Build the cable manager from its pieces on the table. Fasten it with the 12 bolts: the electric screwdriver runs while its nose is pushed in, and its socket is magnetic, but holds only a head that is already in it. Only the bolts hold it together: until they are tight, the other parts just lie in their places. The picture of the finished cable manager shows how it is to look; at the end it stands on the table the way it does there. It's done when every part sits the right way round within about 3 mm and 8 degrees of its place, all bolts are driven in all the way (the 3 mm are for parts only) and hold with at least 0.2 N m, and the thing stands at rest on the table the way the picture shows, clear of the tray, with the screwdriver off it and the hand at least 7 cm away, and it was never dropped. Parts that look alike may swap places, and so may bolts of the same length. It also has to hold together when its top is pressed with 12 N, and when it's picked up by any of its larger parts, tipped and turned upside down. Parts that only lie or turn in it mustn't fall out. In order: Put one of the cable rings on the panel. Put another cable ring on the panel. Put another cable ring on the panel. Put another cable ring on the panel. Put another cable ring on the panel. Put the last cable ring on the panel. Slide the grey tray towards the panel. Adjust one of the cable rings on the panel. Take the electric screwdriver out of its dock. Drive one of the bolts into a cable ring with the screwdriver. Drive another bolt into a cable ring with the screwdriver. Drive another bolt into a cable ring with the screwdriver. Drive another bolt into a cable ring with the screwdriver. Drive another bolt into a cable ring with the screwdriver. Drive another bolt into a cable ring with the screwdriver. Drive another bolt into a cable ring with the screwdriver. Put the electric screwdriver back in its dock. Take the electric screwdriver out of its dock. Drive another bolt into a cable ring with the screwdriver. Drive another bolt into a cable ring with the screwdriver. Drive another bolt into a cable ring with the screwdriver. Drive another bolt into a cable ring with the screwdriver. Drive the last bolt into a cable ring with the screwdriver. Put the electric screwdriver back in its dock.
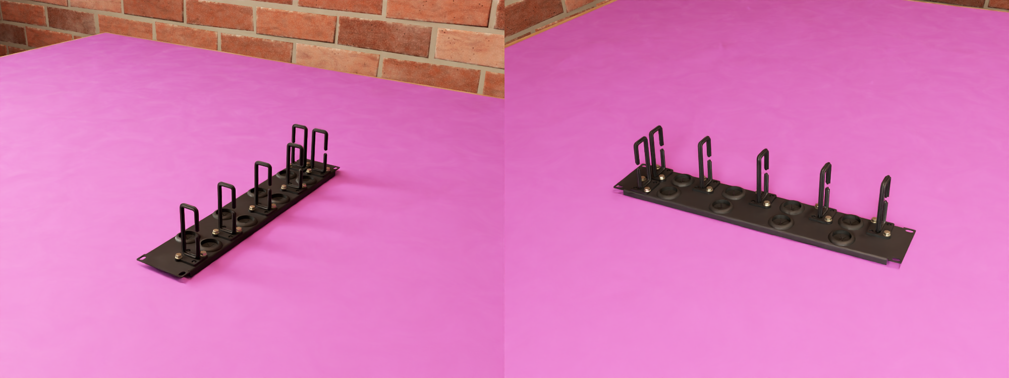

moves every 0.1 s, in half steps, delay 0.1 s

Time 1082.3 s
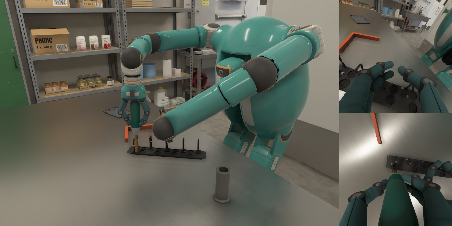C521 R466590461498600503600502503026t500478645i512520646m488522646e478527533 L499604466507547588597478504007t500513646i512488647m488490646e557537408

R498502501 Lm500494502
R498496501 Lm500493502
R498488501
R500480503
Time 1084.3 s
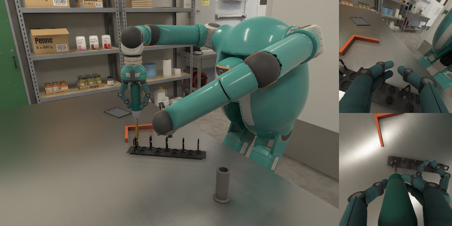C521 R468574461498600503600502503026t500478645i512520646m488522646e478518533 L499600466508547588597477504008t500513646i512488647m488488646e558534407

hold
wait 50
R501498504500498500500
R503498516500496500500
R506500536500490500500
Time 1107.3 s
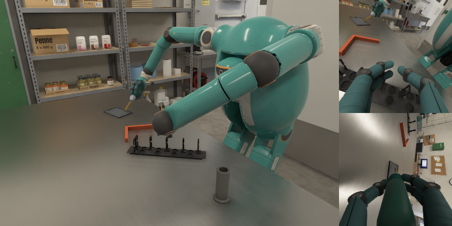C521 R446607601471541413486409462026t500477645i512520646m488521646e503524630 L499600466508547588597477504008t500513646i512488647m488488646e558533407

hold
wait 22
R499498493
R497498484
R494498474503500500500
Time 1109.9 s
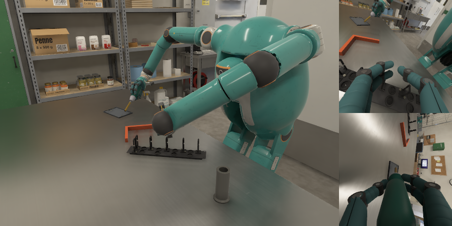C521 R446608600471541413486409462026t500477645i512520646m488521646e503524630 L499600466508547588597477504008t500513646i512488647m488488646e558533407

R492500468
R494504471
R495510481500502500500
R495510488
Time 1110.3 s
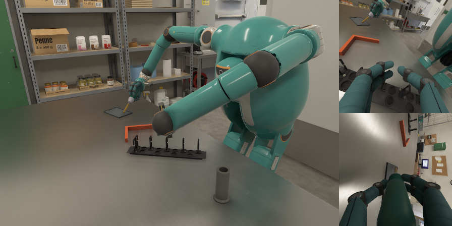C521 R445609594471542414486409460026t500477645i512520646m488521646e502523630 L499600466508547588597477504008t500513646i512488647m488488646e558533407

R495508491
R494506492
R495502491
R497498490
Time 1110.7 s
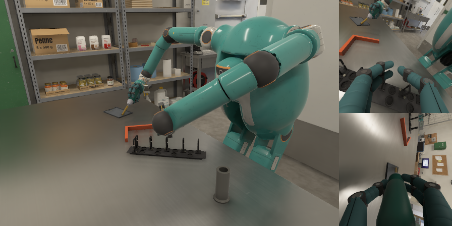C521 R444610592471542414486409461026t500477645i512520646m488521646e502525629 L499600466508547588597477504008t500513646i512488647m488488646e558533407

R500498490
R500500490
R501500489
R500500490
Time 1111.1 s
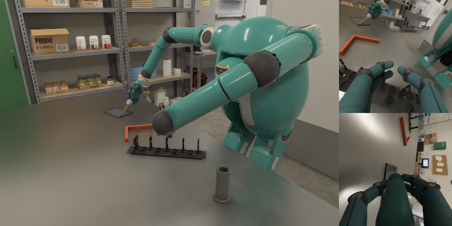C521 R443610590471542414486409461026t500477645i512520646m488521646e502524629 L499600466508547588597477504008t500513646i512488647m488488646e558533407

R496500495
R495500497503496503500t500528487
R496500495506494511500
R499500496512486527500
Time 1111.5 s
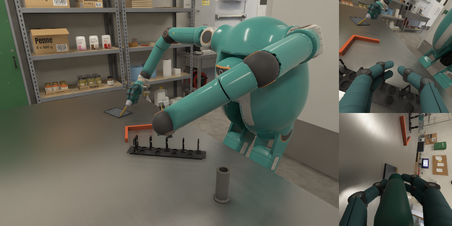C521 R442611589471542414488409459026t500477645i512520646m488521646e501525629 L499600466508547588597477504008t500513646i512488647m488488646e558533407

R500500497517478546500m500478491
R500502497517478546500
R502502496513484531500
R503498497501498502500
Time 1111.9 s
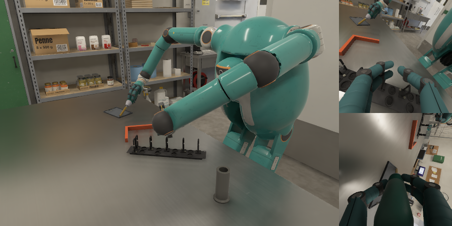C521 R442611588471543414516414452026t500477645i512520646m488521646e502525629 L499600466508547588597477504008t500513646i512488647m488488646e558533407

R503494497488516466500
R503494497480528444500
R500494500478532435500
R500496500477532434500
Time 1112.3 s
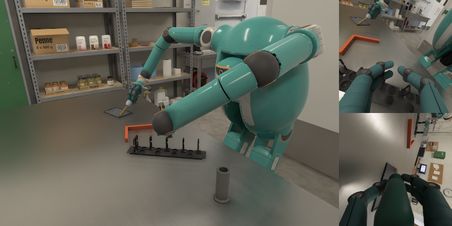C521 R443610588471542414490409459026t500477645i512520646m488521645e502524629 L499600466508547588597477504008t500513646i512488647m488488646e558533407

R498498501477532434500
R497498500479528443500e492500494
R499498498483522454500
R500500500496508485500
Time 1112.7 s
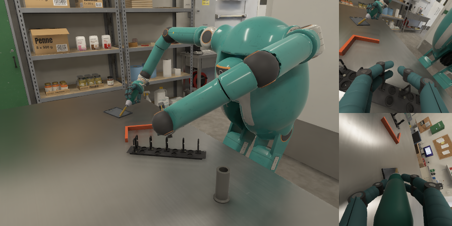C521 R443610588471541414448418478026t500477645i512519646m488521645e501524629 L499600466508547588597477504008t500513646i512488647m488488646e558533407

R498500501509488524500
R498504504518474550500
R500502503521470560500
R500500500524470563500
